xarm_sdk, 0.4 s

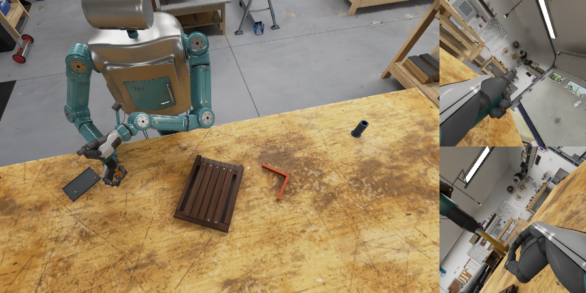R 526 -125 137, 47 86 20, 87 -48 4, 0, tips 18 40 106, 20 50 107, 6 44 65. L 524 -191 360, 9 -99 5, -100 -9 -4, 0, tips 65 -95 80, 22 -33 67, 5 -29 64. Base. Camera 965 223 961, -54 6 -84, 14 99 -3
right.set_servo_cartesian([525.5, -124.7, 137.1, 11.4, -78.2, -130.0])
right.set_gripper_position(0)
right.move_thumb(17.9, 40.1, 106.1)
right.move_index(19.8, 50.0, 107.2)
right.move_middle(6.4, 43.8, 64.8)
left.set_servo_cartesian([523.8, -191.4, 359.8, -34.1, -86.3, 129.2])
left.set_gripper_position(0)
left.move_thumb(64.7, -95.4, 79.9)
left.move_index(21.7, -32.5, 67.0)
left.move_middle(5.0, -28.7, 63.6)
base.move(0.0, 0.0, 0.0)

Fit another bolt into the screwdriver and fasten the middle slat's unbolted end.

right.set_servo_cartesian([525.6, -124.6, 136.8, 11.4, -78.1, -130.2])
right.move_thumb(18.7, 45.5, 103.3)
right.move_index(20.4, 45.9, 105.0)
right.move_middle(6.4, 44.8, 62.8)
left.set_servo_cartesian([523.8, -191.6, 360.3, -38.0, -86.6, 133.1])
left.move_thumb(64.5, -96.1, 80.1)
left.move_index(22.3, -35.8, 62.3)
left.move_middle(5.3, -34.3, 57.5)
